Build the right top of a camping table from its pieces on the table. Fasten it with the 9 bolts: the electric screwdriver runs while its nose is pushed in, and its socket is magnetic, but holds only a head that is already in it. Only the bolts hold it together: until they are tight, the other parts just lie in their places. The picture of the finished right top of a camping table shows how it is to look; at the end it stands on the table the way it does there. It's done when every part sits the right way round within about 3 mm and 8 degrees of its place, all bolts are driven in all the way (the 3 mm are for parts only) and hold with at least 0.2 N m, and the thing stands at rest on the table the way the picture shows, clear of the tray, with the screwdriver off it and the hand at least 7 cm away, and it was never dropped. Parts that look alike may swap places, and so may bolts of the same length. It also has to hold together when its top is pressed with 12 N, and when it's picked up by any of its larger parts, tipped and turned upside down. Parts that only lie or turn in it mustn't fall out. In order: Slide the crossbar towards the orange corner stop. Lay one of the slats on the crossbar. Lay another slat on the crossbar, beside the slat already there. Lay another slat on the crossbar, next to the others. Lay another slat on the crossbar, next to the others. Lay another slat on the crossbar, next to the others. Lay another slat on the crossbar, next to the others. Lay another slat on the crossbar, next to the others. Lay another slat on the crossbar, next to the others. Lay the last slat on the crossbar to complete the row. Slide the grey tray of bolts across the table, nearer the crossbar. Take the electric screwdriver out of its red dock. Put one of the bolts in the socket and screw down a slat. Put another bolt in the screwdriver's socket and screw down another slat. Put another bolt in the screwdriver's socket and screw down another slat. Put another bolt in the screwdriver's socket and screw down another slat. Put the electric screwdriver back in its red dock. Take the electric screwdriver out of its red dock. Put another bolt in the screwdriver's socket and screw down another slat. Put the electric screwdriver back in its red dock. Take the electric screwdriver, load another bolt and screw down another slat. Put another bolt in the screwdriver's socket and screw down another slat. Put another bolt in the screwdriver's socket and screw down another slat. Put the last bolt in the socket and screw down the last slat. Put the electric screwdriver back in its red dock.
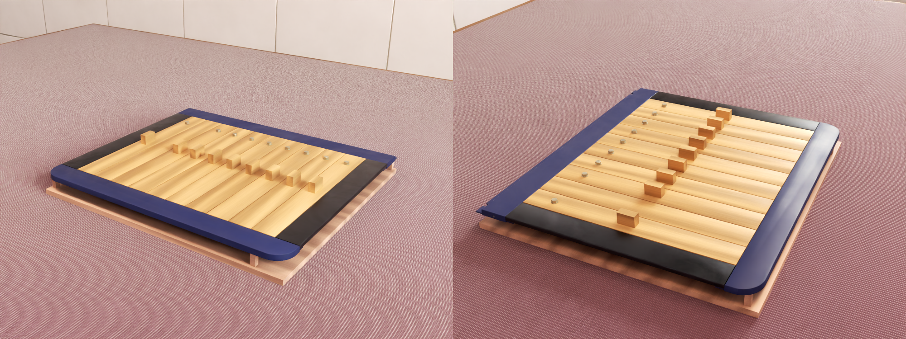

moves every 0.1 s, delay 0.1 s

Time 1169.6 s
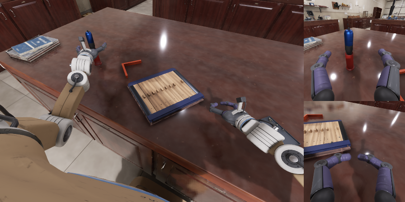C550 R574623347486540590599500516014t500484630i500515631e603593230 L418598425486514598599497515124t500571646i500430647e419603303 E528550

Le523505501
Le535506502
Le540504503
Le540500505
Le539497507
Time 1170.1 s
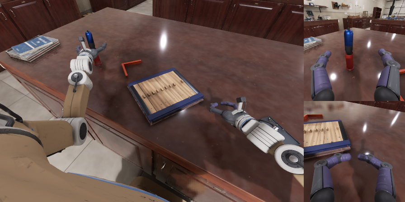C550 R574623347486540590599500516014t500484630i500515631e603593230 L418598425486514598599497515124t500571646i500430647e435605304 E528550

L500498498e535495507
L501498496502502501500
L502497494504505503500
L503496491506510506500
L505495488509514508500
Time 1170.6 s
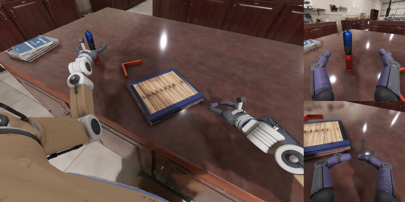C550 R574623346485540591599500516014t500484630i500515631e603593230 L419597424492509599600501508124t500571646i500430647e440605302 E528550

L508495484513520511500
L510494481516526514500
L511494480517528516500
L512494479518529517500
L512493479518528516500
